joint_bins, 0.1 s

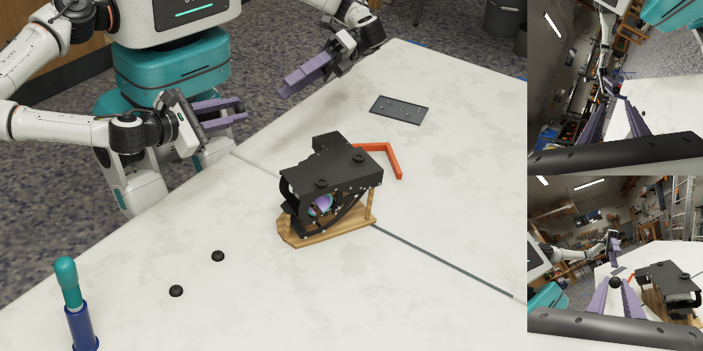R joints 61 68 -72 116 -26 45 -54, 389 -69 259, -1 98 -19, 86 -9 -49, 28. L joints 37 55 -36 113 130 -55 59, 407 55 277, 0 -98 -20, -50 17 -85, 44. Torso joints 329. Base. Camera 1258 -737 971, -59 51 -63, 64 77 2

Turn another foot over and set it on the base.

124 121 129 128 140 123 116 49 115 126 134 131 136 133 118 87 128 128 128 128
